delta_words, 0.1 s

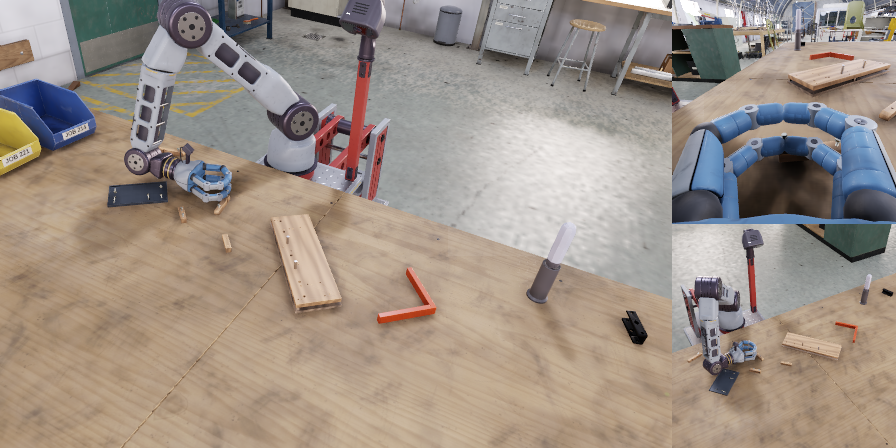R -220 722 1099, 96 12 -25, -26 0 -97, 0, tips 18 -6 130, 18 5 129, -18 7 130, -18 -6 130. Base. Camera 764, 5 59 80, 100 -9 0

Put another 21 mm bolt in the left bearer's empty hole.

R right 0t500502498i500496497m500495496r500505496
